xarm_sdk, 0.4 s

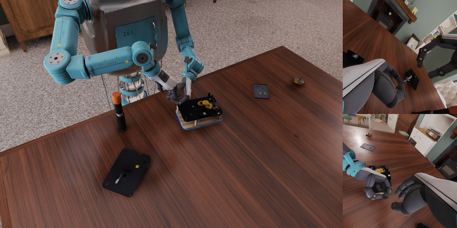R 466 -47 976, -32 10 -94, 82 52 -23, 21, tips 15 29 124, 23 65 125, 6 64 125. L 444 -17 901, -9 -98 -17, -94 3 33, 0, tips 18 -38 106, 19 -52 108, 6 -44 65. Base. Camera 1174 -472 1698, -59 38 -72, 54 84 0
right.set_servo_cartesian([465.8, -46.6, 975.6, -166.2, -14.2, 118.6])
right.set_gripper_position(182)
right.move_thumb(15.1, 29.2, 124.4)
right.move_index(23.3, 65.0, 125.1)
right.move_middle(6.3, 64.5, 125.5)
left.set_servo_cartesian([443.6, -17.2, 901.3, 117.3, -68.0, -30.7])
left.set_gripper_position(0)
left.move_thumb(18.3, -38.0, 106.0)
left.move_index(19.2, -52.4, 107.7)
left.move_middle(6.5, -44.3, 65.1)
base.move(0.0, 0.0, 0.0)

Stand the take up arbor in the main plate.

right.set_servo_cartesian([465.9, -46.6, 976.1, -166.2, -14.2, 118.6])
right.set_gripper_position(185)
right.move_thumb(15.2, 29.0, 124.5)
right.move_index(23.3, 65.2, 125.1)
right.move_middle(6.4, 64.7, 125.5)
left.set_servo_cartesian([442.8, -43.3, 899.7, 102.6, -69.9, -16.3])
left.set_gripper_position(5)
left.move_thumb(18.6, -40.6, 104.9)
left.move_index(19.8, -49.3, 105.7)
left.move_middle(6.5, -44.3, 65.0)
